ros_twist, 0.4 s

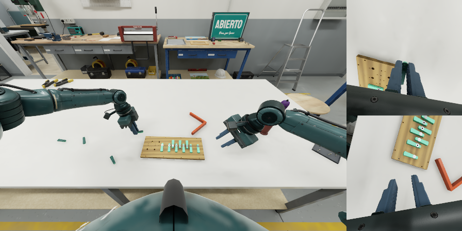R 416 -203 130, 18 38 -91, 83 44 35, 27. L 527 200 63, -8 -20 -98, 100 -2 -7, 10. Base. Head 0 42. Camera 113 0 546, 74 0 -67, 0 -100 0

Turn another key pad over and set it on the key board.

right_twist: {linear: {x: -0.046, y: 0.049, z: 0.021}, angular: {x: 0.54, y: -0.76, z: 0.70}}
right_gripper: {position: 0.027}
left_twist: {linear: {x: -0.116, y: -0.182, z: 0.055}, angular: {x: -0.79, y: 0.54, z: 0.42}}
left_gripper: {position: 0.000}
cmd_vel: {linear: {x: 0.000, y: 0.000}, angular: {z: 0.000}}
head: {pan: 0.00, tilt: 0.00}
